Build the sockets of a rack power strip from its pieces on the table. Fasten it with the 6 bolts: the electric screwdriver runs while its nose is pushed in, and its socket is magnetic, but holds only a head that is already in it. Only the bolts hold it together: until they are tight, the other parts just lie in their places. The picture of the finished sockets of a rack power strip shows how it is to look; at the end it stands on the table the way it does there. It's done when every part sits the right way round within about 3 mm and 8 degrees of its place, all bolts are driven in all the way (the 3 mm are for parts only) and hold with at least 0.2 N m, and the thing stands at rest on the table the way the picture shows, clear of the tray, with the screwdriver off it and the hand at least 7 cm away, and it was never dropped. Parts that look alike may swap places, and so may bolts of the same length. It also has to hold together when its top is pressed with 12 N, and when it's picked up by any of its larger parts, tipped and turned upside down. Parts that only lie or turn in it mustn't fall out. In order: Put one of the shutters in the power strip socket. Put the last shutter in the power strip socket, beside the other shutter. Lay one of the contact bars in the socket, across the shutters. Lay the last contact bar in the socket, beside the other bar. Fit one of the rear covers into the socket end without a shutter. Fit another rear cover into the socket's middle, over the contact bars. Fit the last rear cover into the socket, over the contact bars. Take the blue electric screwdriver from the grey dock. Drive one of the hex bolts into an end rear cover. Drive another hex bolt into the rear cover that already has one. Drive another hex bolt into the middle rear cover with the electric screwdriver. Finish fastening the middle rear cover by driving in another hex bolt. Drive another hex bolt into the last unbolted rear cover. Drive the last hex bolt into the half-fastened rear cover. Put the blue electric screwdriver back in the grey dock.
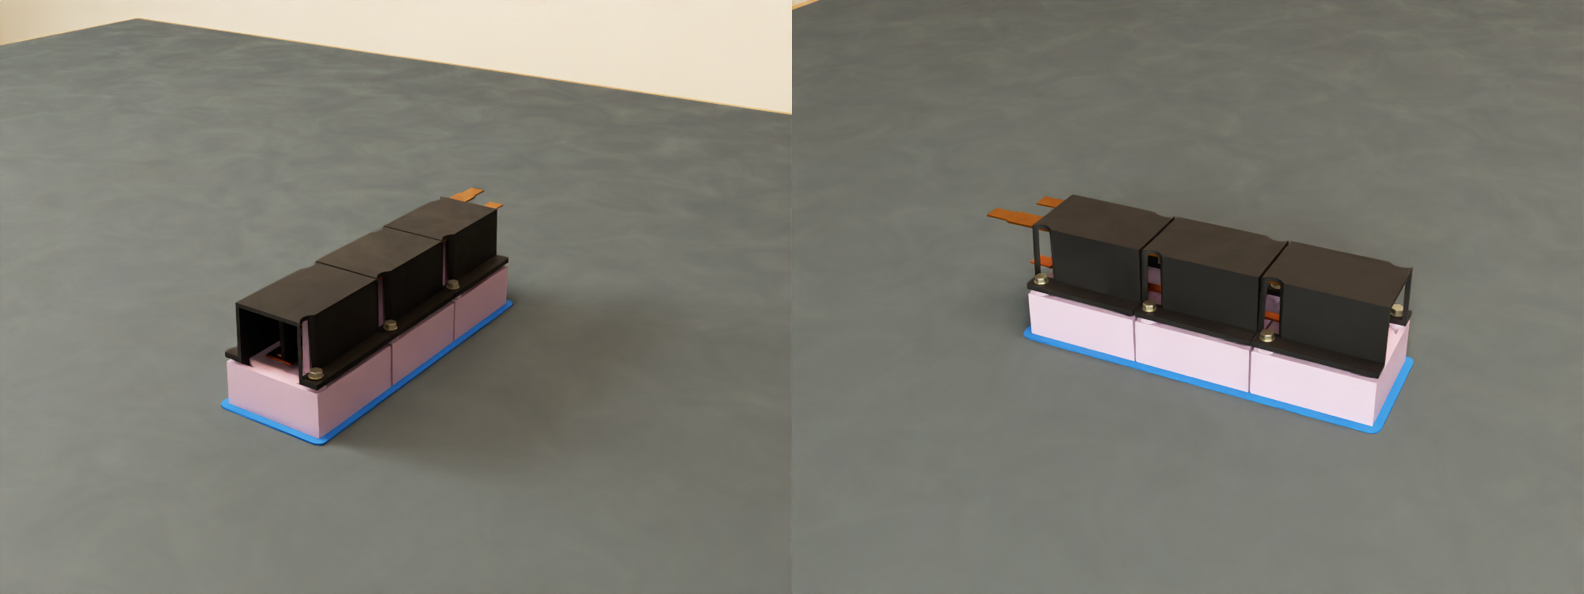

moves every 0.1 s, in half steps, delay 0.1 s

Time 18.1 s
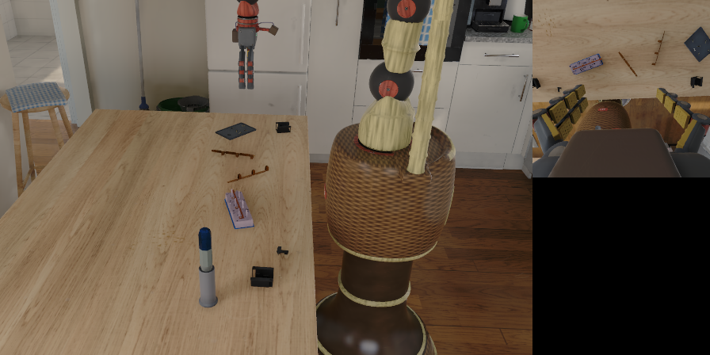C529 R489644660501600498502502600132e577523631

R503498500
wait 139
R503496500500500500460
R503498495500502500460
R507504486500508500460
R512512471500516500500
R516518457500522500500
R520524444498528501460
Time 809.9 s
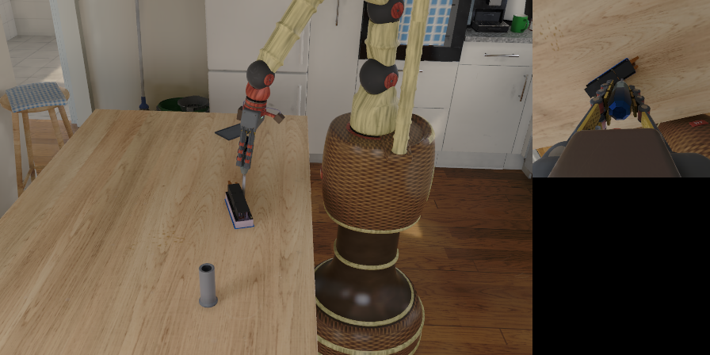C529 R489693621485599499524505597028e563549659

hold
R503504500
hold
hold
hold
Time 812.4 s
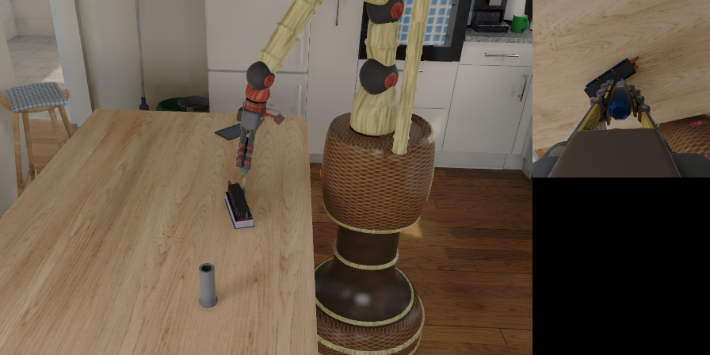C529 R489694621485599499524504597028e562549658

hold
hold
R504504502
hold
hold
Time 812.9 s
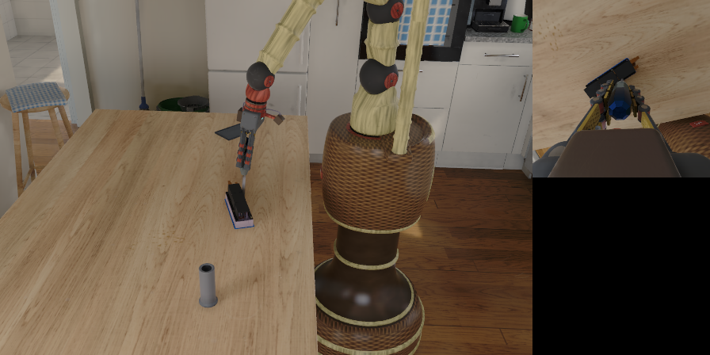C529 R489694621485599499524504597028e562549658

R504504502
hold
hold
R504504502
hold
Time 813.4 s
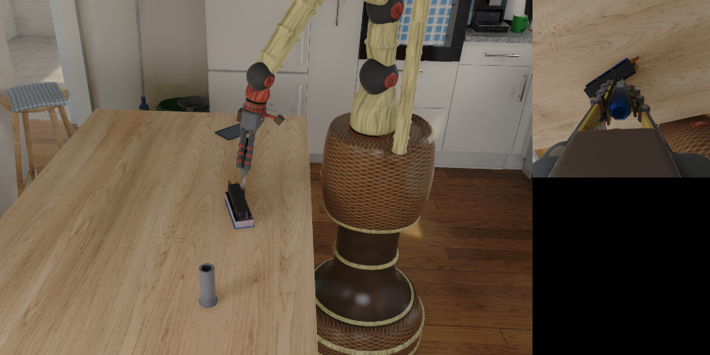C529 R489694621485599499524504597028e562549658

hold
hold
hold
hold
hold
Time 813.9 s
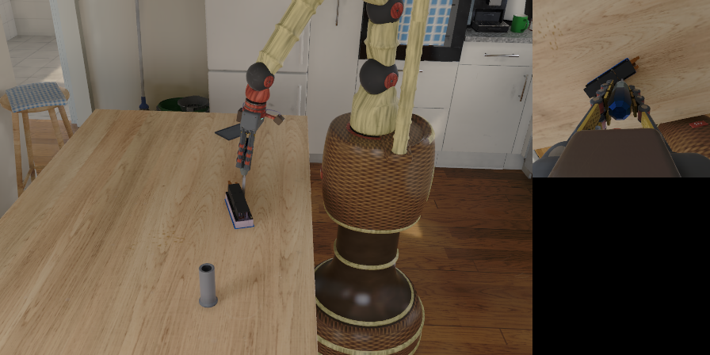C529 R489694621485599499524504597028e562549658

R504504502
hold
hold
hold
hold
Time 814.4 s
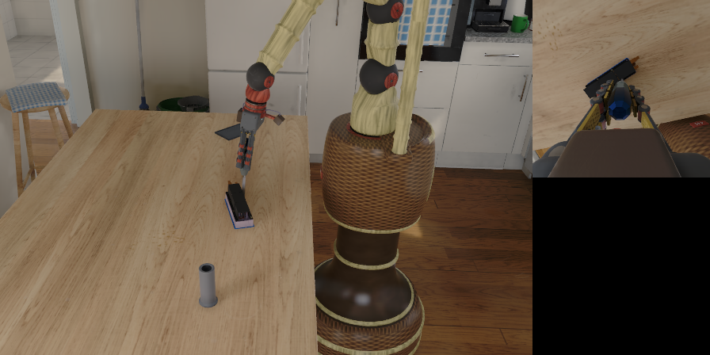C529 R489694621485599499524504597028e562549658

hold
hold
hold
R504506502
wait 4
Re497510500
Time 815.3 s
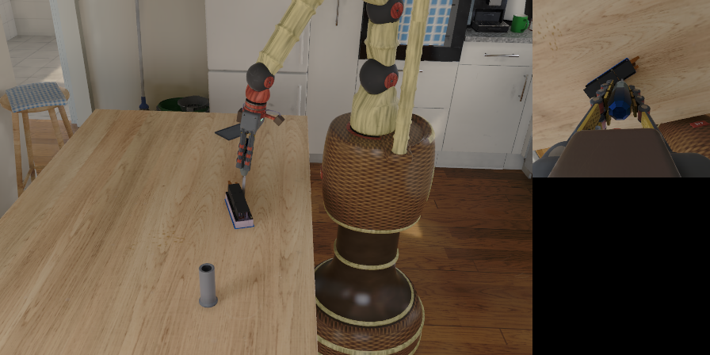C529 R489695621485599499524504597028e562550658

hold
R505502503
R508500504498500501500
R510502505497500505500
R515502506496500508500
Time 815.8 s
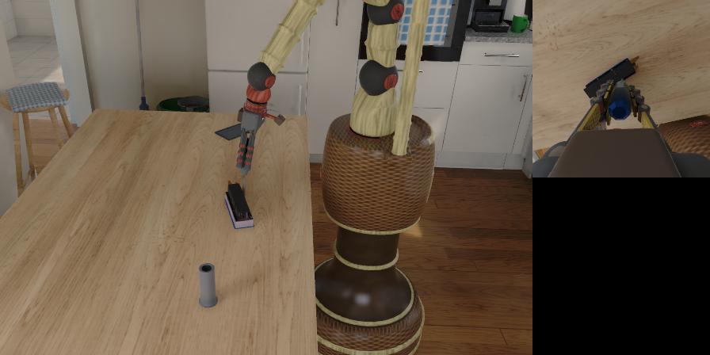C529 R490694622482598498524506597028e564550659

R523500509494500515500
R530502511492500522500
R536502512492500525500
R539502509492500525500
R541500508492500522500
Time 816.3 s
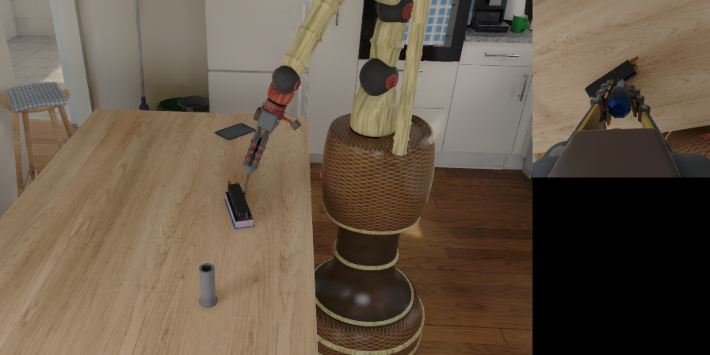C529 R497695623461592493522516596028e579551667

R536492506493500516500e557522536
R529482507495500510500
R518472506498500504500
R503464503502498499500
R491462502502494490500
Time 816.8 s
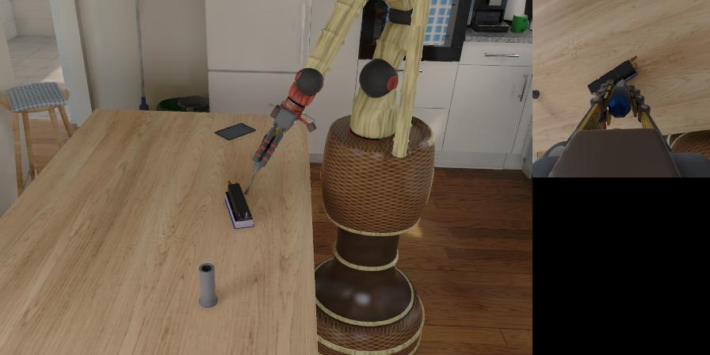C529 R502690624453588490519521596028e590552674

R477468501506492485500
R466474497509490479500
R461478494511488475500
R459482492511488473500
R462484493511486473500
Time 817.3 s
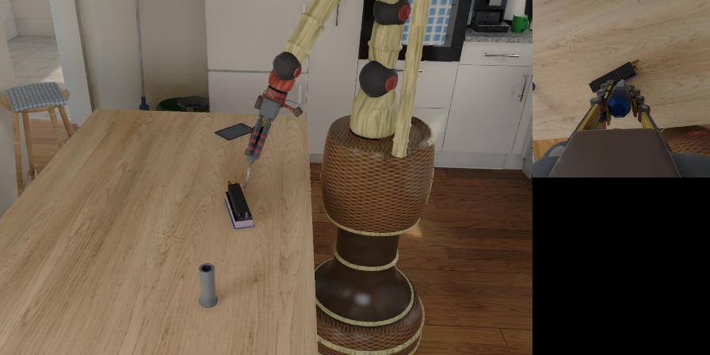C529 R494685623473596494513510599028e575542666

R472486492509488479500
R482488494505492488500
R495492497503496495500
hold
R501496502
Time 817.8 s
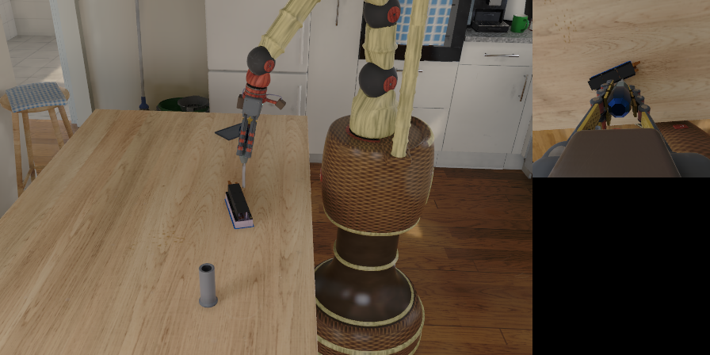C529 R489683621484599497508504600028e568544662

hold
hold
hold
hold
hold
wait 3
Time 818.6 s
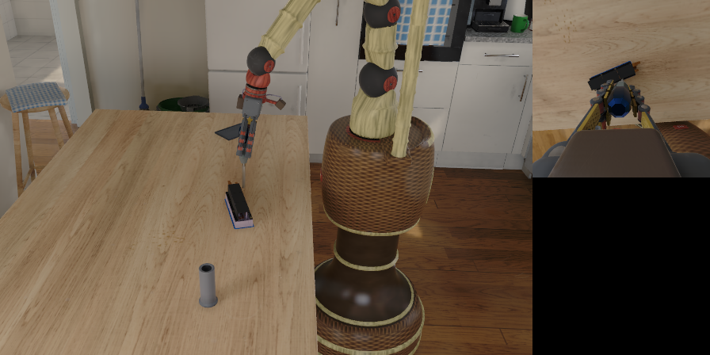C529 R489683621484599497508504600028e567544662

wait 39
R503494503
R503492513
R502488527500498500500
R497484549500496500500
R493482569500494500500
R493482585500492500500
